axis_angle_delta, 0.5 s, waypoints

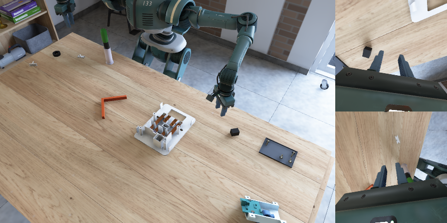R 329 -310 267, -1 1 -100, -97 -26 0, 24. L 280 592 103, -4 -3 -100, -57 -82 4, 40. Base. Camera 1104 867 1027, -55 -38 -75, -57 82 0

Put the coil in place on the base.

right position: 0.0 0.0 0.0
left position: 0.8 9.4 -4.2; rotation: 0.14 -0.20 -0.97 9.4
base: 0.0 0.0 0.0
